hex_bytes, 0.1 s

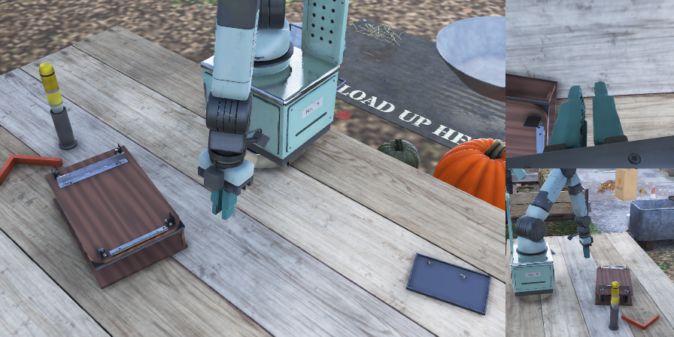R -66 748 739, -9 99 -7, 81 3 -58, 13. Camera 871, -1 66 75, 100 1 0

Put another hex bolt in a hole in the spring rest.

82C91D8148047E763DDC3
